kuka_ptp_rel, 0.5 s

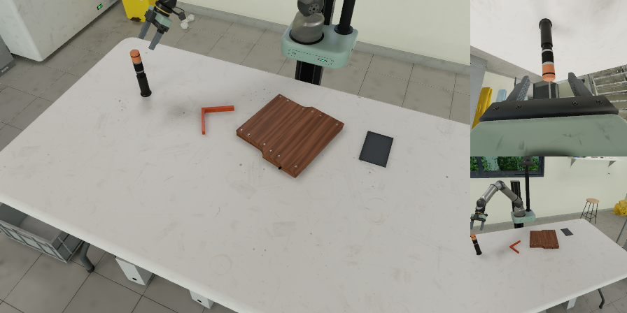R joints 56 37 25 73 -14 32 -2, 624 -473 996, 58 -33 -75, 50 87 0, 79. Torso joints 400. Base. Camera 1634 403 1849, -56 -29 -77, -42 91 -3

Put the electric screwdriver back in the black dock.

END
